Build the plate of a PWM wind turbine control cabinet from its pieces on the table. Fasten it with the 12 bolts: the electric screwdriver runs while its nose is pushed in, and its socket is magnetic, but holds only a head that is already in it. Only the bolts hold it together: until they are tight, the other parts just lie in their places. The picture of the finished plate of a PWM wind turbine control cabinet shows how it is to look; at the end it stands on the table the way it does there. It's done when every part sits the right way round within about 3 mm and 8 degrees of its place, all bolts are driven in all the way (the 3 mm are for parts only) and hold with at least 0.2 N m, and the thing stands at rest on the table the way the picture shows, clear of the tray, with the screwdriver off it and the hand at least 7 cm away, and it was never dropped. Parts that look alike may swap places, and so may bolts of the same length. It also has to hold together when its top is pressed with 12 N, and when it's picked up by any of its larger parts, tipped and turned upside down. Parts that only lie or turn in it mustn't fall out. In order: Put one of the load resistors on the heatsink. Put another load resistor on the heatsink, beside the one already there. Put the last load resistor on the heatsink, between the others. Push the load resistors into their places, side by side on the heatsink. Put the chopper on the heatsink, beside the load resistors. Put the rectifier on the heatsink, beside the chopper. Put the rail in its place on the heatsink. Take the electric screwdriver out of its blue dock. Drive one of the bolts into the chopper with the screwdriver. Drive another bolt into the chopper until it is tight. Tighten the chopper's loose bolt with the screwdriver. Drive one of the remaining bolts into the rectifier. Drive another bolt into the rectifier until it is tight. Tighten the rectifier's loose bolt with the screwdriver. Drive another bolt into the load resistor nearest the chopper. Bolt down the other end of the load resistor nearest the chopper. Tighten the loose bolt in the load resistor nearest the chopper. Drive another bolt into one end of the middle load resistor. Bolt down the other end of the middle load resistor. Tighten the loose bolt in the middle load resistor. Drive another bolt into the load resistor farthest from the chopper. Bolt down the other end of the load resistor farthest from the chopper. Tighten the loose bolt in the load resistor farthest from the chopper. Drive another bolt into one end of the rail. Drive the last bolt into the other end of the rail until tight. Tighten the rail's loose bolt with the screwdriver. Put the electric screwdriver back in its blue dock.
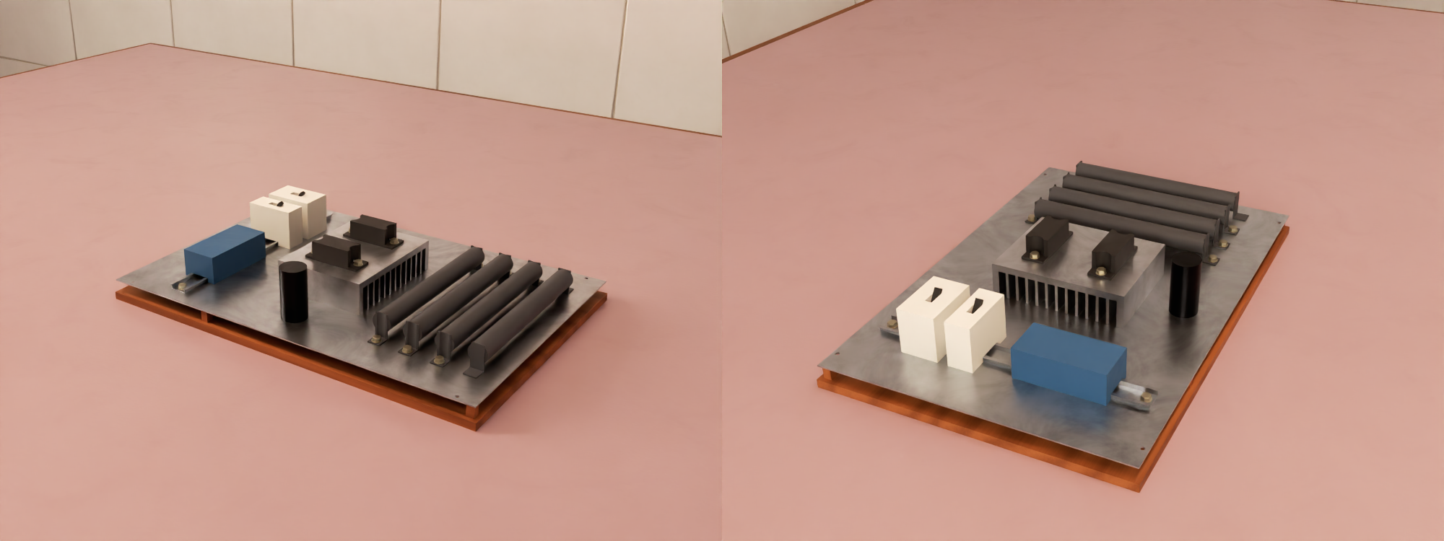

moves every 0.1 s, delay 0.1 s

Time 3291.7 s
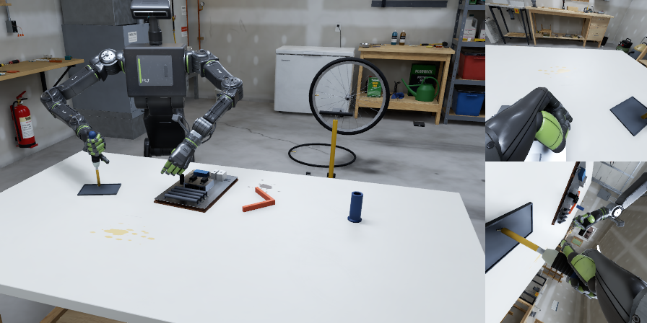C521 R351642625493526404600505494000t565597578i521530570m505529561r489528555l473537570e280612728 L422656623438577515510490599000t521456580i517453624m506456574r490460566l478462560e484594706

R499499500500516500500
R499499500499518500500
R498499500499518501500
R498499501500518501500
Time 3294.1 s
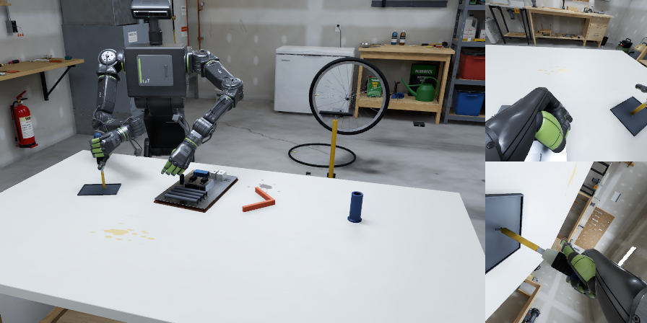C521 R347641632404525485517505402000t565597578i521530570m505529560r489528555l473537570e338634717 L422656622438577515510490599000t521456580i517453624m506456574r490460566l478462560e484594707

R500491501
R500491500
R500492500
R499495501
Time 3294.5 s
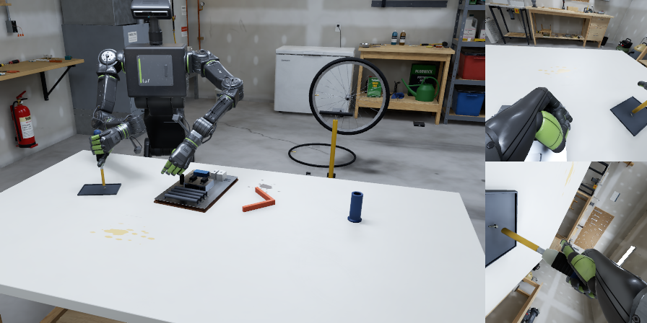C521 R347638632404525485517505402000t565597578i521530570m505529560r489528555l473537570e338634716 L422656622438577515510490599000t521456580i517453624m506456574r490460566l478462560e485594707

hold
hold
hold
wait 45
R500498500500496499500
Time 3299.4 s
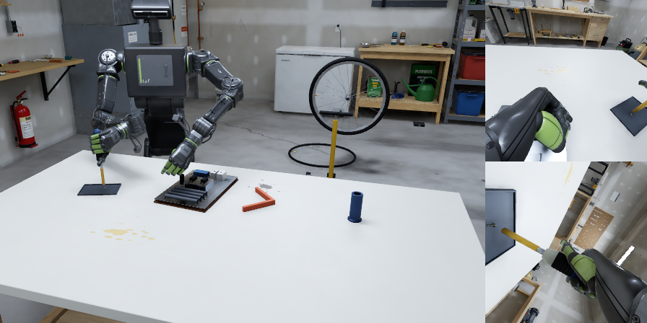C521 R347638632404525485517505402000t565597578i521530570m505529560r489528555l473537570e338634716 L422656622438577515510490599000t521456580i517453624m506456574r490460566l478462560e485594707

R500498498500491499500
R500499497500486499500
R500499497500484500500
R500498497499482500500
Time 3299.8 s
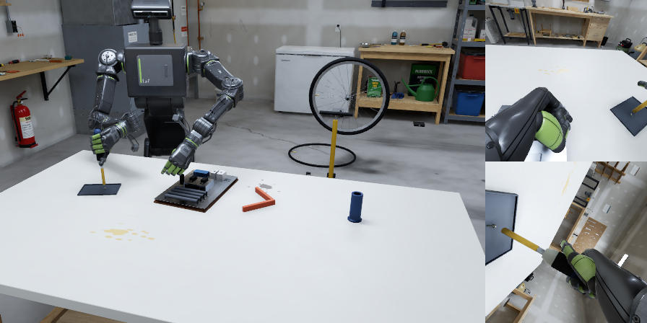C521 R347638630408526470532505405000t565597578i521530570m505529560r489528555l473537570e334635718 L422656622438577515510490599000t521456580i517453624m506456574r490460566l478462560e485594707

R501498496500481499500
R502498496500481499500e471498506
R502499496500482499500
R502499496500482500500
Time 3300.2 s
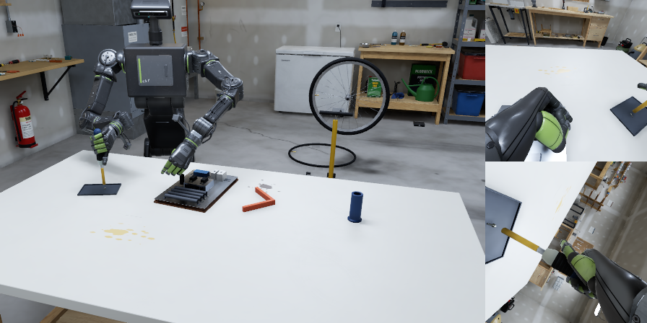C521 R348637626420525446557505418000t565597578i521530570m505529560r489528555l473537570e322636722 L422656622438577515510490599000t521456580i517453624m506456574r490460566l478462560e484594707

R503498496500481499500
R504497497500481499500
R503498497500481499500
R503499498500481500500
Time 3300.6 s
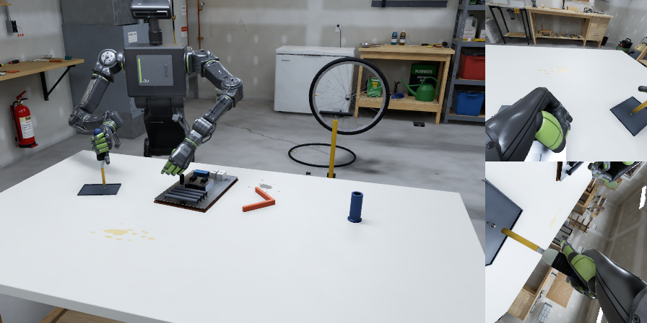C521 R351637623438525426577505437000t565596578i521530570m505529560r489528555l473537570e310634725 L422656622438577515510490599000t521456580i517453624m506456574r490460566l478462560e484594707

R503498498500481500500
R504498498500481499500
R505499497500481499500
R505499498501481500500
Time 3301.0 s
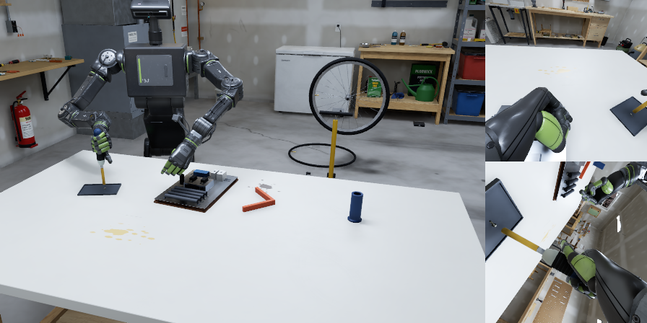C521 R354637621461525411592504461000t565596578i521530570m505529560r489528555l473537570e298629726 L422656622438577515510490599000t521456580i517453624m506456574r490460566l478462560e484594707

R505499499501482500500
R505498499500483499500
R505498499500484499500
R504497500501486500500
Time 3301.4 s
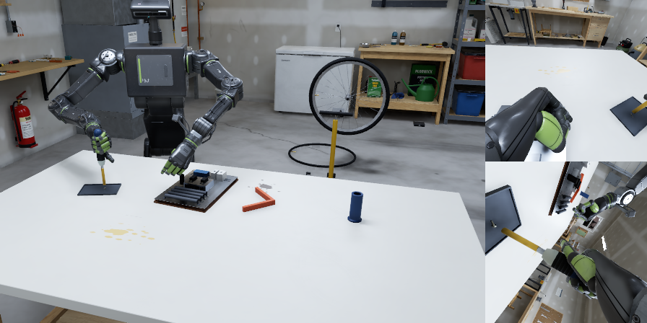C521 R357638620486525404599504486000t565596578i521530570m505529560r489528555l473537570e290619724 L422656622438577515510490599000t521456580i517453624m506456574r490460566l478462560e484594707

R502498501501490500500
R501498501500494500500
hold
hold
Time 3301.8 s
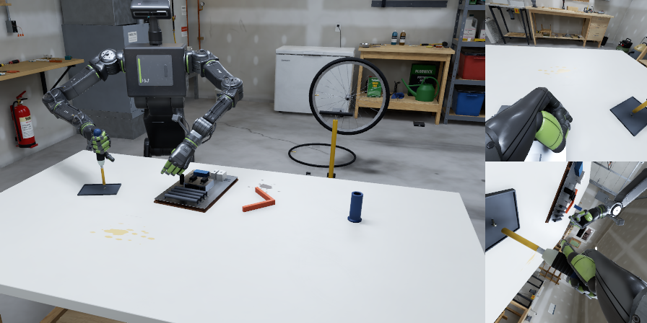C521 R358637620498525403600504499000t565596578i521530570m505529560r489528555l473537570e285611721 L422656622438577515510490599000t521456580i517453624m506456574r490460566l478462560e484594707

R500499501501500500500
hold
hold
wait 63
R501500501
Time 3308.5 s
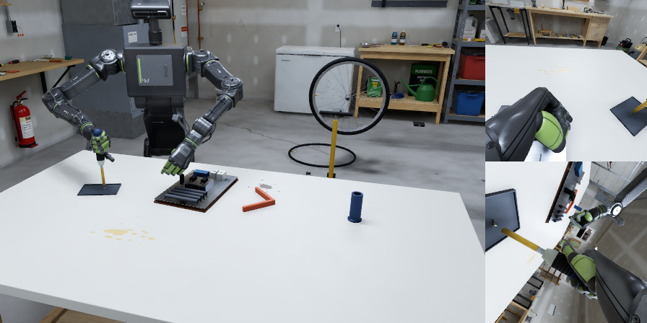C521 R358638619498525403600504499000t565596578i521530570m505529560r489528555l473537570e285611721 L422656622438577515510490599000t521456580i517453624m506456574r490460566l478462560e484594707

R501504501501500501500
R501506502
R500506502
R500504502
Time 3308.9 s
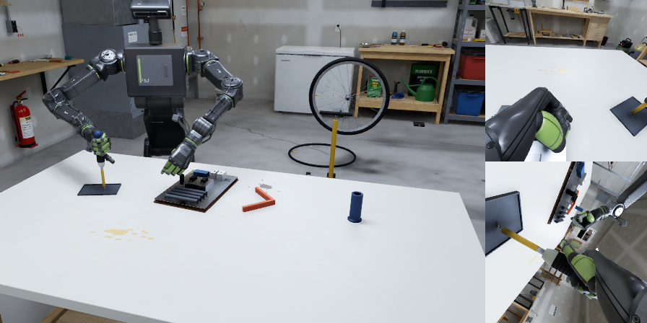C521 R358640619498526403600505499000t565596578i521530570m505529560r489528555l473537570e286611721 L422656622438577515510490599000t521456580i517453624m506456574r490460566l478462560e484594707

R501502501
R501500501
R501500502
hold
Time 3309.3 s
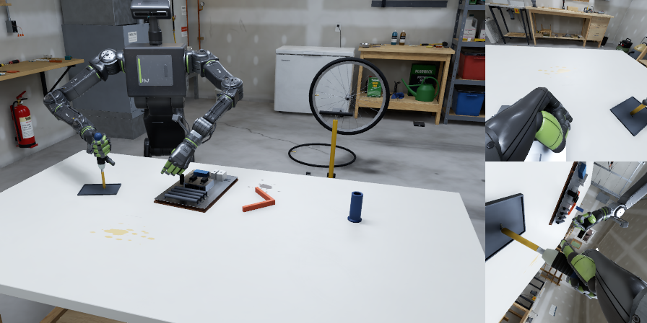C521 R358642619498526403600505499000t565596578i521530570m505529560r489528555l473537570e286613721 L422656622438577515510490599000t521456580i517453624m506456574r490460566l478462560e484594707

hold
hold
hold
R500499501
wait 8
R500499501501501500500
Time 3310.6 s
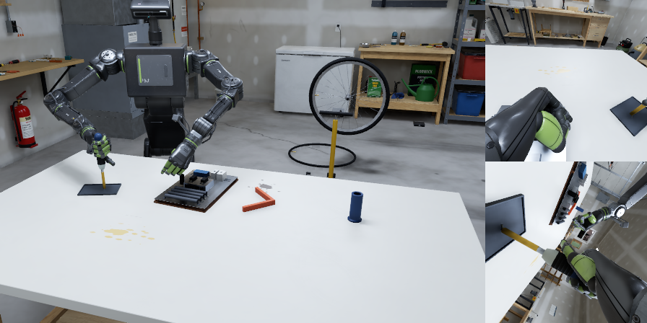C521 R359642620498526403600505499000t565596578i521530570m505529560r489528555l473537570e287613721 L422656622438577515510490599000t521456580i517453624m506456574r490460566l478462560e484594707

R500499501501504500500
R500499502500508500500
R499499502500512500500
R499499501500515500500
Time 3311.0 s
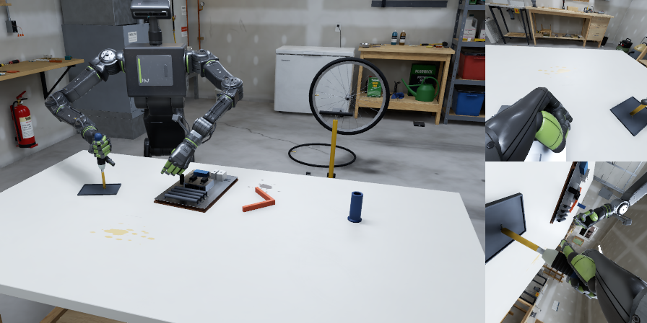C521 R358642620492526404600505493000t565596578i521530570m505529560r489528555l473537570e288616723 L422656622438577515510490599000t521456580i517453624m506456574r490460566l478462560e484594707

R499499501500517500500
R499499502500517500500
R499499503500517500500
R498499503499518500500
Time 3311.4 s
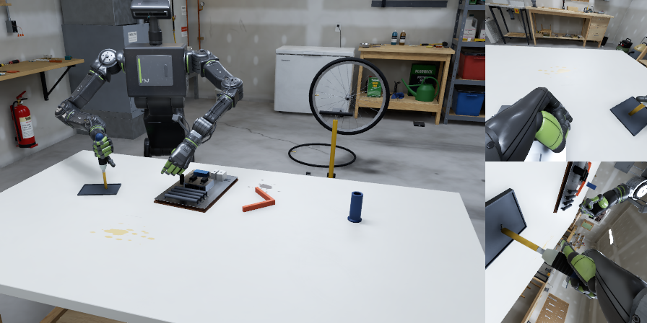C521 R356642620470527408595505470000t565596578i521530570m505529560r489528555l473537570e297627726 L422656623438577515510490599000t521456580i517453624m506456574r490460566l478462560e484594706

R498499503499518500500
R499499503500518500500
R500499503500518501500
R500499504500518501500
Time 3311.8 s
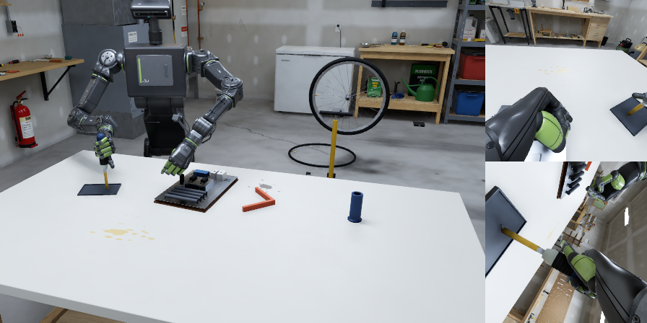C521 R355642621447527419584505447000t565596578i521530570m505529560r489528555l473537570e309635727 L422656623438577515510490599000t521456580i517453624m506456574r490460566l478462560e484594706

R500499504500518500500
R500500504500518500500
R501499505499517500500
R501499505499517500500
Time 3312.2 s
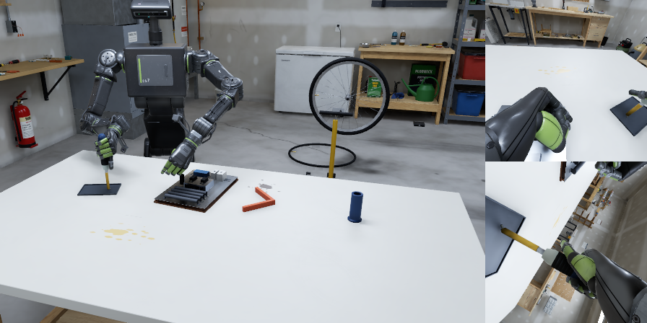C521 R354642624428527436567506426000t565596578i521530570m505529560r489528555l473537570e323639726 L422656623438577515510490599000t521456580i517453624m506456574r490460566l478462560e484594706

R501499505500518500500
R502500505500517500500
R502500505500517501500
R502499504500516500500
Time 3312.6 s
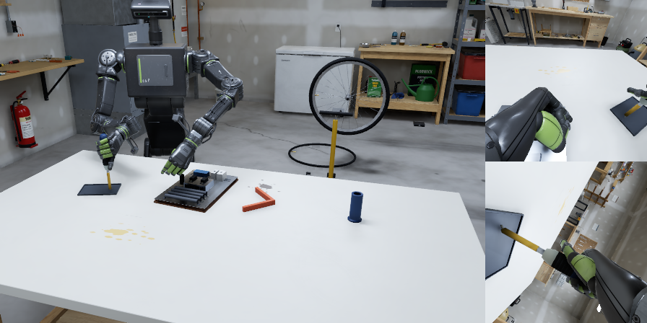C521 R354642626414527457546505412000t565596578i521530570m505529560r489528555l473537570e335639724 L422656623438577515510490599000t521456580i517453624m506456574r490460566l478462560e484594706

R502499504500514500500
R502499504500510500500e512491489
R501498503500505500500
R499497502e497495493
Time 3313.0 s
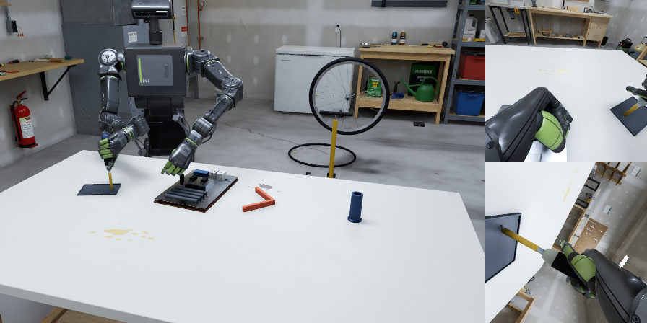C521 R355642629407526475527506404000t565596578i521530570m505529560r489528555l473537570e344636720 L422656622438577515510490599000t521456580i517453624m506456574r490460566l478462560e484594706

R499495502
R499493501499500500500
R499491501
R499490501
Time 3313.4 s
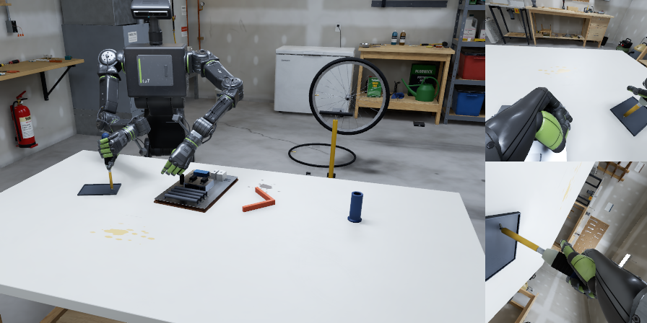C521 R354641629406526476526506404000t565596578i521530570m505529560r489528555l473537570e343635718 L422656622438577515510490599000t521456580i517453624m506456574r490460566l478462560e484594707

R499491501
R500492501
hold
hold
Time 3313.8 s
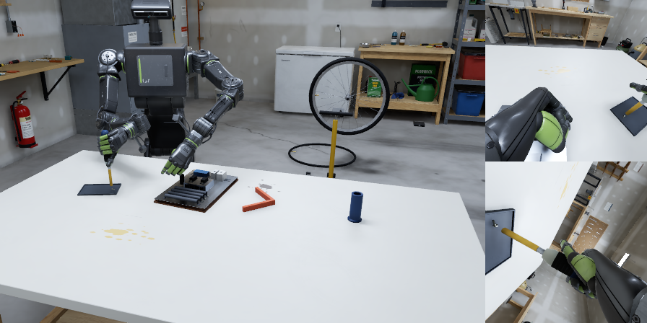C521 R355638629406526476526506404000t565596578i521530570m505529560r489528555l473537570e343634717 L422656622438577515510490599000t521456580i517453624m506456574r490460566l478462560e485594707

R499498501
hold
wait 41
R499498500500497499500
R500498499500492499500
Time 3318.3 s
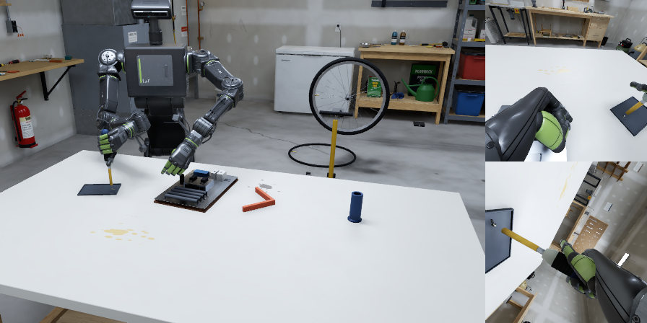C521 R355637629406526476526505404000t565596578i521530570m505529560r489528555l473537570e343634717 L422656622438577515510490599000t521456580i517453624m506456574r490460566l478462560e485594707

R500499498500488499500
R500499497500486499500
R501499496500484500500
R502499496500483500500
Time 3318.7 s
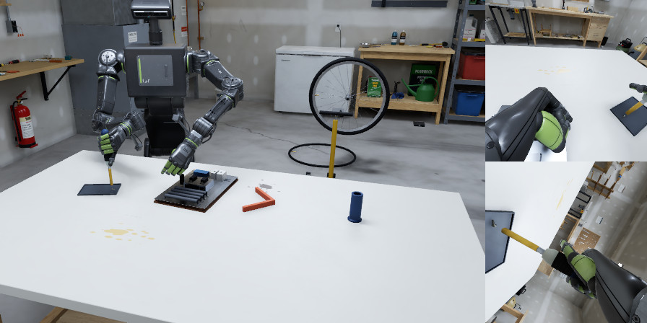C521 R355638627413526459544505410000t565596578i521530570m505529560r489528555l473537570e337636720 L422656622438577515510490599000t521456580i517453624m506456574r490460566l478462560e485594707

R502498497500482499500
R502498498500482499500
R502498498500484499500
R502498498500486499500e476495501
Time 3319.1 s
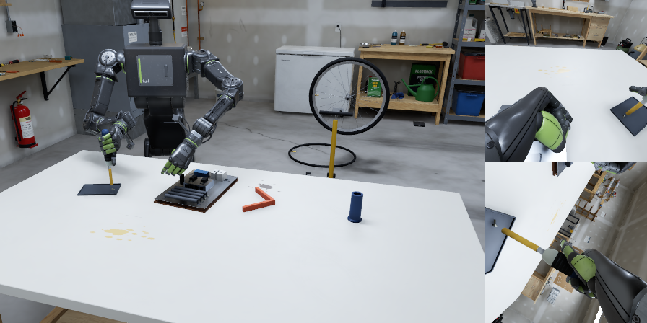C521 R357638624426526438566505425000t565596578i521530570m505529560r489528555l473537570e326638723 L422656622438577515510490599000t521456580i517453624m506456574r490460566l478462560e484594707

R502498498500488500500
R501498498500490500500
R501499500500494499500
R500498501
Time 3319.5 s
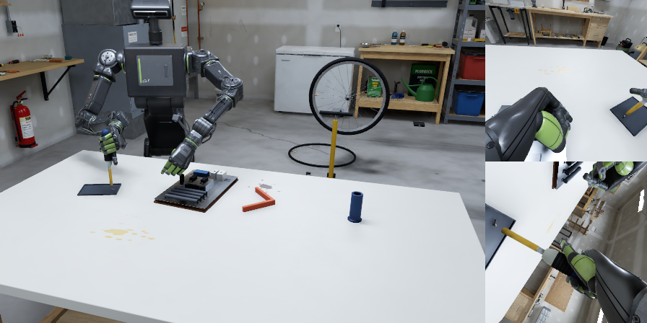C521 R358638622437526426577505437000t565596578i521530570m505529560r489528555l473537570e317636723 L422656622438577515510490599000t521456580i517453624m506456574r490460566l478462560e484594707

hold
hold
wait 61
R500501501
R500505502
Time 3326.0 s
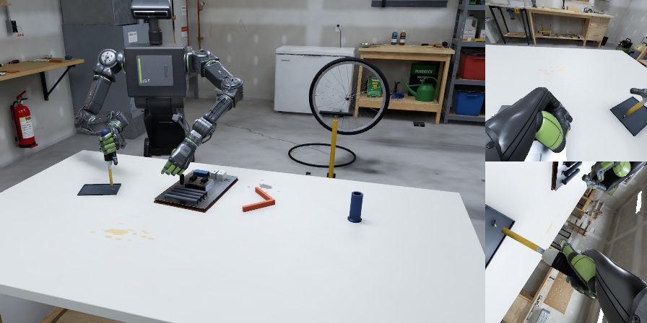C521 R358637622438526426578505437000t565596578i521530570m505529560r489528555l473537570e316636724 L422656622438577515510490599000t521456580i517453624m506456574r490460566l478462560e484594707

R500506502
R500505502
R500504502
R501503501
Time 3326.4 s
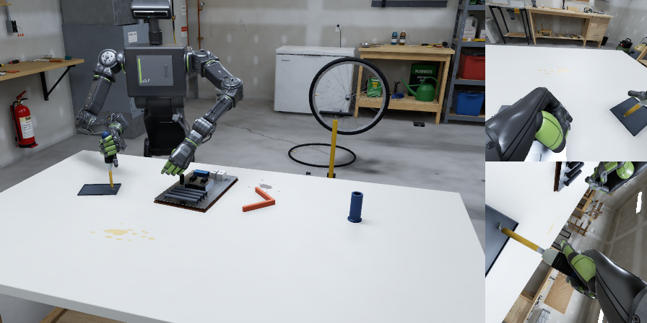C521 R358640622438526426578505437000t565596578i521530570m505529560r489528555l473537570e317637725 L422656622438577515510490599000t521456580i517453624m506456574r490460566l478462560e484594707

R500501501
R500500501500500500500
hold
hold
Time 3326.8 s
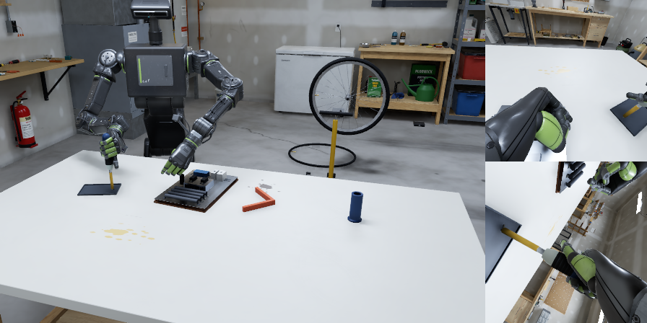C521 R359642622438526426577505437000t565596578i521530570m505529560r489528555l473537570e317637725 L422656622438577515510490599000t521456580i517453624m506456574r490460566l478462560e484594707

R499499500500502500500
R499498499500506500500
R499499498501510500500
R500499497500512500500
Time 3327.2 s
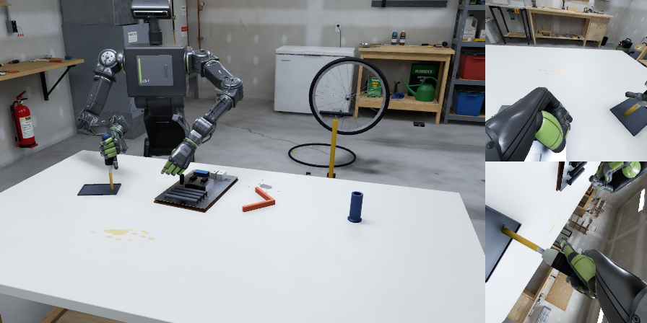C521 R358642622435526428575505434000t565596578i521530570m505529560r489528555l473537570e319637725 L422656623438577515510490599000t521456580i517453624m506456574r490460566l478462560e484594707

R500499497500514499500
R499499498500516499500
R499499498500516500500
R500499497500516500500
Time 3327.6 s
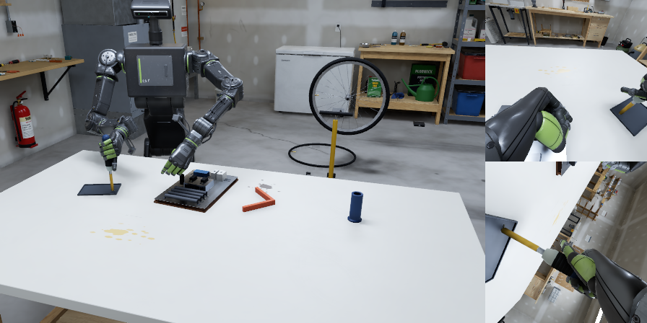C521 R358642621422526443560505420000t565596578i521530570m505529560r489528555l473537570e330637721 L422656623438577515510490599000t521456580i517453624m506456574r490460566l478462560e484594706

R501499497500515500500
R501499498500514500500
R500498499500510500500
hold
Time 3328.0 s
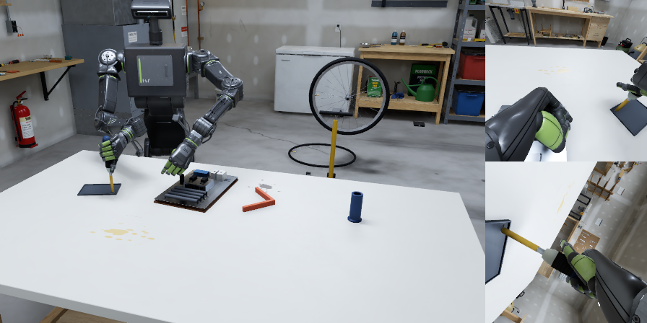C521 R358642621411526463540506409000t565596578i521530570m505529560r489528555l473537570e342634717 L422656622438577515510490599000t521456580i517453624m506456574r490460566l478462560e484594706

hold
hold
hold
hold
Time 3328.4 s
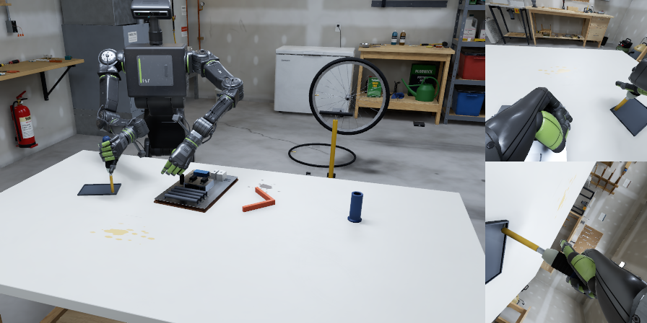C521 R358642620410526466537506407000t565596578i521530570m505529560r489528555l473537570e344633716 L422656622438577515510490599000t521456580i517453624m506456574r490460566l478462560e484594707

R499499501
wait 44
R500499500499499500500
R501499499499498500500
R501498499
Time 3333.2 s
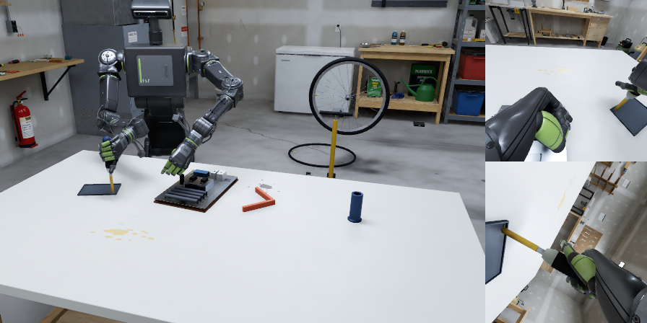C521 R358642620410526465537505407000t565596578i521530570m505529560r489528555l473537570e344633716 L422656622438577515510490599000t521456580i517453624m506456574r490460566l478462560e484594707

R501498499
R501498499
R500498499
hold
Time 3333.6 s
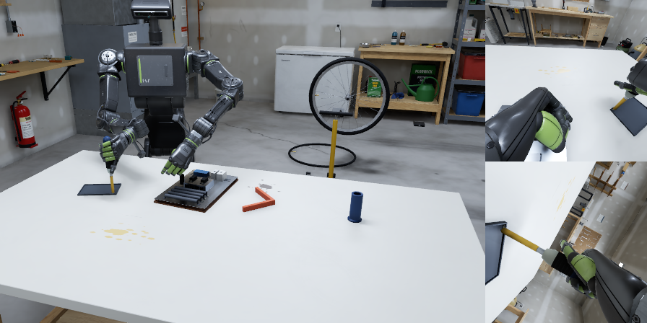C521 R359642619410525464538505408000t565596578i521530570m505529560r489528555l473537570e344632716 L422656622438577515510490599000t521456580i517453624m506456574r490460566l478462560e484594707

hold
hold
R499497501
hold
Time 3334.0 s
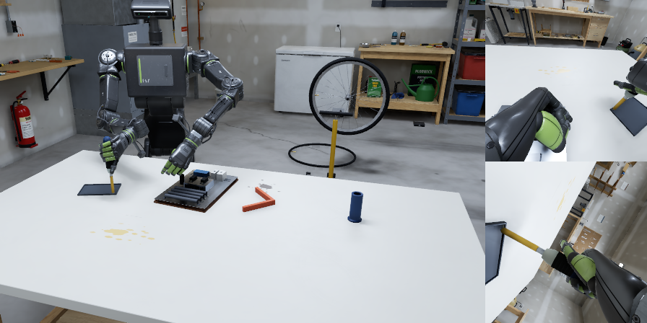C521 R359642619410525464538506408000t565596578i521530570m505529560r489528555l473537570e344632715 L422656623438577515510490599000t521456580i517453624m506456574r490460566l478462560e484594707

R498497502
R499496502
R499495502
R500493501
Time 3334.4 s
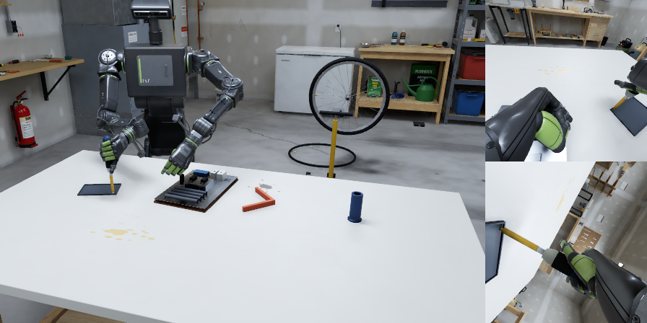C521 R359641619410525464538505408000t565596578i521530570m505529560r489528555l473537570e344632715 L422656622438577515510490599000t521456580i517453624m506456574r490460566l478462560e485594707

R499492501
R499492502
R499492502
R499494502
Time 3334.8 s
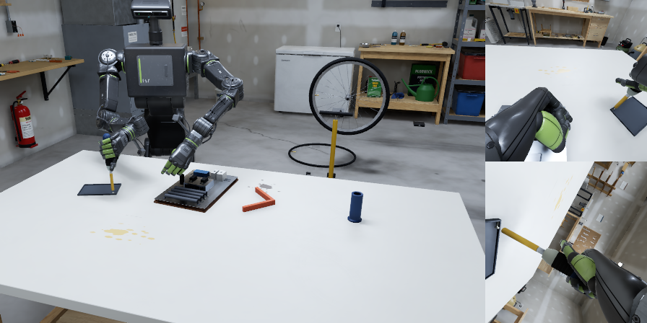C521 R359639619410525464538505408000t565596578i521530570m505529560r489528555l473537570e344632715 L422656622438577515510490599000t521456580i517453624m506456574r490460566l478462560e485594707

hold
hold
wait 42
R498498501500500498500
R493500503498499494500
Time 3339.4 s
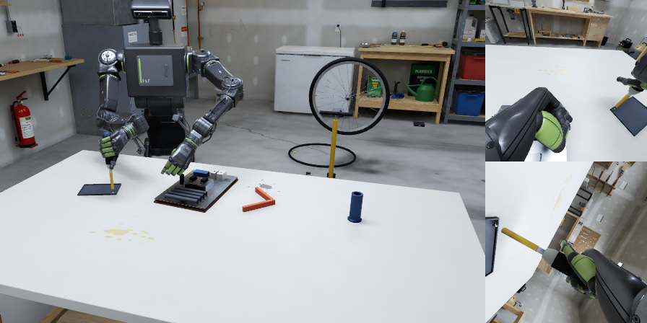C521 R359638620410525464538505408000t565596578i521530570m505529560r489528555l473537570e344632715 L422656622438577515510490599000t521456580i517453624m506456574r490460566l478462560e485594707

R486502506496498490500
R481505508495498487500
R479505508494498485500e474511513
R479507509493497483500e466507512
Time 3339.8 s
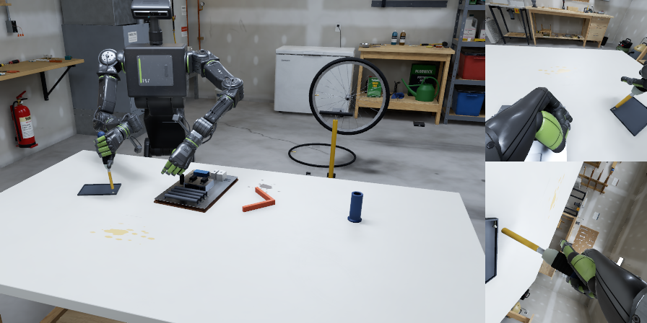C521 R354640621415535461540495409000t565596578i521530570m505529560r489528555l473537570e338636719 L422656622438577515510490599000t521456580i517453624m506456574r490460566l478462560e485594707

R479509508493497483500
R479511508493497483500
R479513508493497482500
R480514508493498482500
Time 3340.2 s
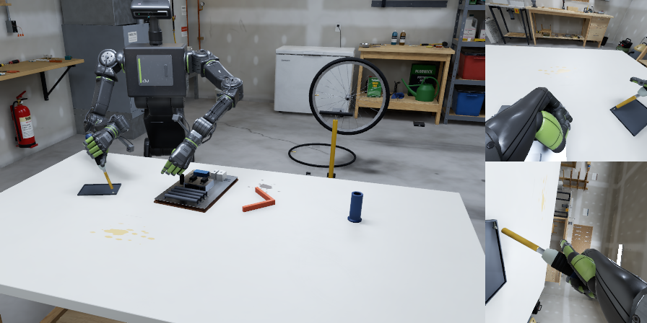C521 R346645624428550453541476412000t565596578i521530570m505529560r489528555l473537570e325640726 L422656622438577515510490599000t521456580i517453624m506456574r490460566l478462560e484594707

R482515506493498483500
R483516505493497483500
R484518504492497483500
R485519504492497483500
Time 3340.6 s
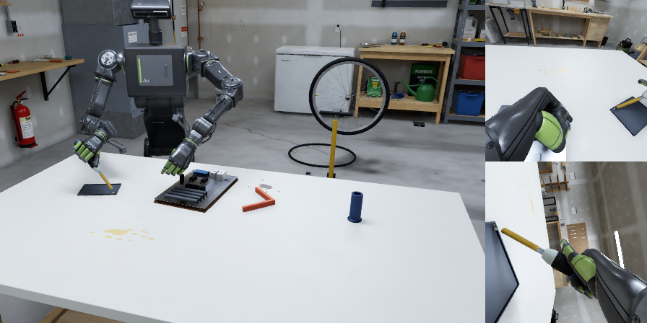C521 R338653626444562444535457417000t565596578i521530570m505529560r489528555l473537570e316643736 L422656623438577515510490599000t521456580i517453624m506456574r490460566l478462560e484594707

R487520503493497484500
R489519502494497484500
R491518502494498486500
R494514502495498489500
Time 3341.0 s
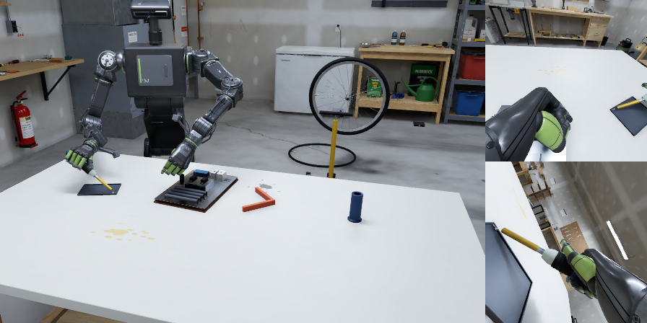C521 R333662626463567435526441424000t565596578i521530570m505529560r489528555l473537570e313646745 L422656623438577515510490599000t521456580i517453624m506456574r490460566l478462560e484594706

R496510501497498492500
R498504501498500495500
hold
R500498501500500500500
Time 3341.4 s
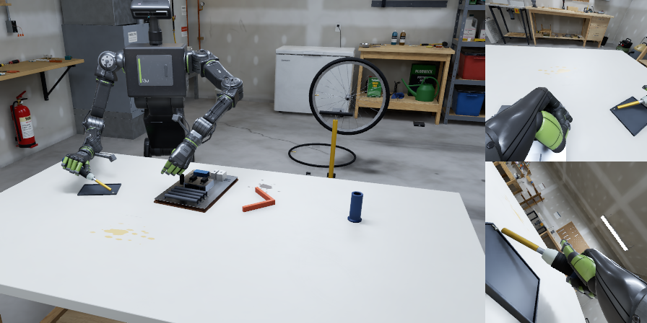C521 R332668626473567431520434428000t565596578i521530570m505529560r489528555l473537570e316648749 L422656622438577515510490599000t521456580i517453624m506456574r490460566l478462560e484594706

hold
hold
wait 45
R501499501
R502500501
